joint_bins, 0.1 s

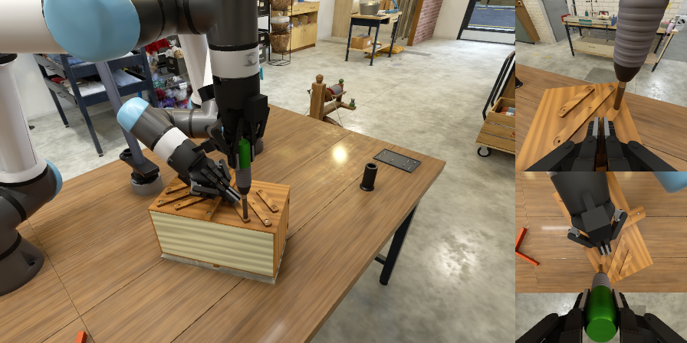R joints 31 15 75 89 90 31, 504 3 340, 1 0 -100, 0 100 0, 31. L joints 52 16 117 156 141 -119, 444 11 204, 77 28 -58, 34 -94 0, 4. Camera 854 -306 619, -58 58 -57, 72 70 -3

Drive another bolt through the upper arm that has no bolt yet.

128 128 127 127 128 128 63 128 128 128 128 128 128 31
